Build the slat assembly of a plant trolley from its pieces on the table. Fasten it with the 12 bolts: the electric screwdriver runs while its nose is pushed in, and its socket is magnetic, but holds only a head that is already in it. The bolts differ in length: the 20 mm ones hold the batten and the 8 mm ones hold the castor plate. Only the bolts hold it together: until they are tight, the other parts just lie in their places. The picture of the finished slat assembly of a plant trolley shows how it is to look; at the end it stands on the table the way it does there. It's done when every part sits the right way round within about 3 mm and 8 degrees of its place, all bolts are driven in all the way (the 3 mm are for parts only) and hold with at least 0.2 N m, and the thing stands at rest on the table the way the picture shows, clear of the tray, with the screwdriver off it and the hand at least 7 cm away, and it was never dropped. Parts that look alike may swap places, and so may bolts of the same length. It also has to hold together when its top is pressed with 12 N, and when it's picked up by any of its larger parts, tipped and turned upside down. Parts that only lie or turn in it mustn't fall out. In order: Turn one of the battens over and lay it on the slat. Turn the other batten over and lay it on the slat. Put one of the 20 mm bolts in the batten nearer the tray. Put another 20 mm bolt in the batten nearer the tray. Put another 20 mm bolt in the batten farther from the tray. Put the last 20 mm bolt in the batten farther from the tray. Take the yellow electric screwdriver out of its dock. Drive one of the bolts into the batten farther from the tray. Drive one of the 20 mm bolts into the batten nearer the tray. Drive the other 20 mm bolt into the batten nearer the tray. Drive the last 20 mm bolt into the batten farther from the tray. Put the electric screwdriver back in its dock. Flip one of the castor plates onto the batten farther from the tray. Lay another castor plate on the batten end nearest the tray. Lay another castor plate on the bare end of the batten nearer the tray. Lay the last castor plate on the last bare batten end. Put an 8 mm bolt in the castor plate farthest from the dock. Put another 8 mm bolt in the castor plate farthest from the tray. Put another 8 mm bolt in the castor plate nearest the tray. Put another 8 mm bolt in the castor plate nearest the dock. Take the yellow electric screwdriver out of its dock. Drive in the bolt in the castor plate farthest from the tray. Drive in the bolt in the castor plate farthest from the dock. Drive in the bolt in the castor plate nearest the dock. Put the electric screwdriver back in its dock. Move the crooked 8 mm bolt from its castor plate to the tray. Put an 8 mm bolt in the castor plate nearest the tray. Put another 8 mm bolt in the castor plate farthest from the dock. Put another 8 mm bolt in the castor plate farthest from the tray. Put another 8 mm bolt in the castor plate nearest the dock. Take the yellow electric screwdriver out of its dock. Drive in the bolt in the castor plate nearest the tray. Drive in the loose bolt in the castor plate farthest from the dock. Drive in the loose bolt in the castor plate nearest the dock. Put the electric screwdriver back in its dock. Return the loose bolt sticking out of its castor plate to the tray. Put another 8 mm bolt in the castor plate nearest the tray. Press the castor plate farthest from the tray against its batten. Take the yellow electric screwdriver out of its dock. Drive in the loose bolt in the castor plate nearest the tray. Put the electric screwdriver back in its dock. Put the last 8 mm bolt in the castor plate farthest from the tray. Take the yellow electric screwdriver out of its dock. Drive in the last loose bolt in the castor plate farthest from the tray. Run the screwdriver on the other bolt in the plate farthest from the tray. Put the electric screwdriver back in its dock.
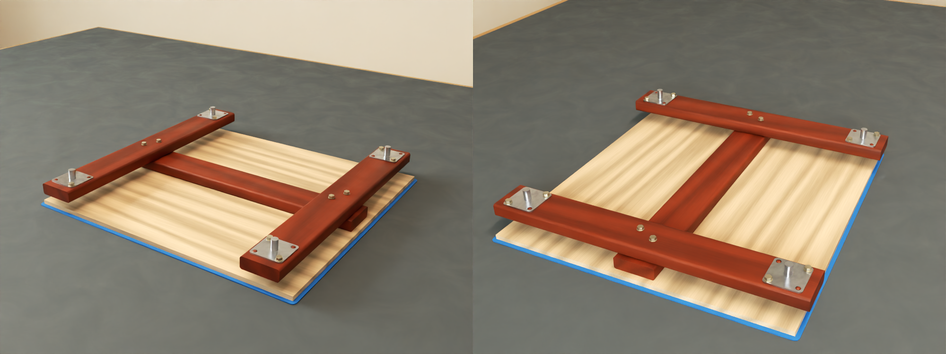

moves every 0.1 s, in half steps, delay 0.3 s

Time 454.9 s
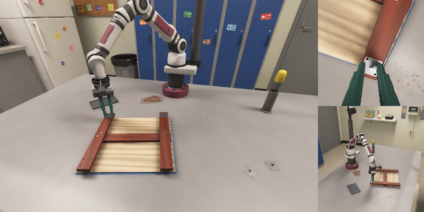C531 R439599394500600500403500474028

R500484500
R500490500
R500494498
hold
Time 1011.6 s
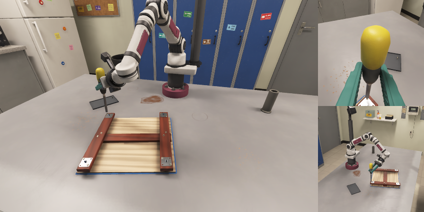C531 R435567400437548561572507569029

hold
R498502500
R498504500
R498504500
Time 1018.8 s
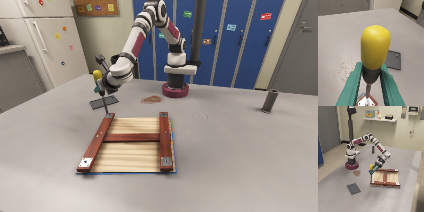C531 R433569400441551563573500569029

hold
hold
hold
hold
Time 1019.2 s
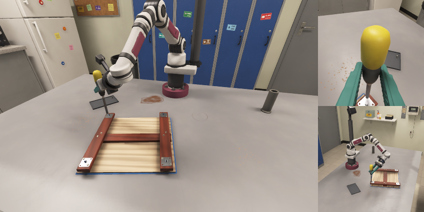C531 R433569400441551563573500569029

hold
hold
hold
hold
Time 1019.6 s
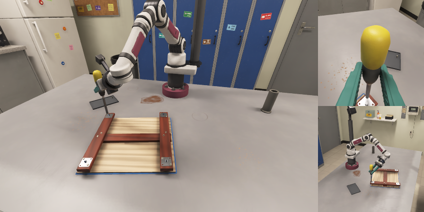C531 R433569400441551563573500569029

hold
hold
hold
hold
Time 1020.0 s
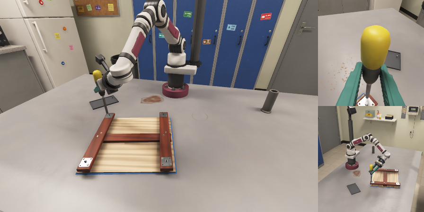C531 R433569400441551563573500569029

hold
hold
hold
hold
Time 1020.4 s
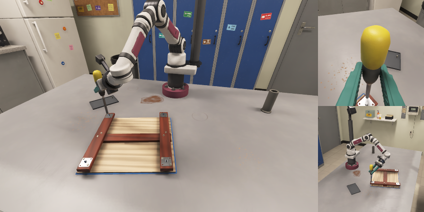C531 R433569400441551563573500569029

hold
hold
hold
hold
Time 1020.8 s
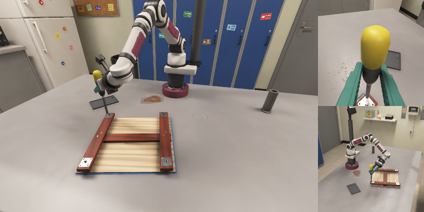C531 R433569400441551563573500569029

hold
hold
hold
hold
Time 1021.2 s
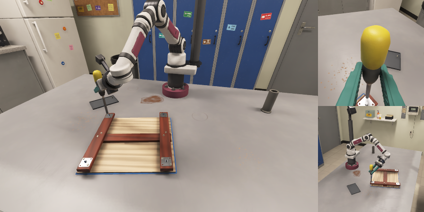C531 R433569400441551563573500569029

hold
hold
hold
hold
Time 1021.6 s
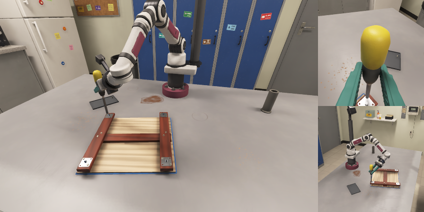C531 R433569400441551563573500569029

hold
hold
hold
hold
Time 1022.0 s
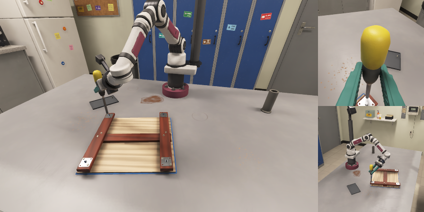C531 R433569400441551563573500569029

hold
hold
hold
hold
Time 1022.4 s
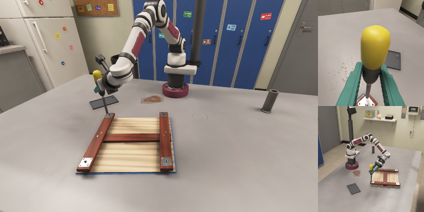C531 R433569400441551563573500569029

hold
hold
hold
hold
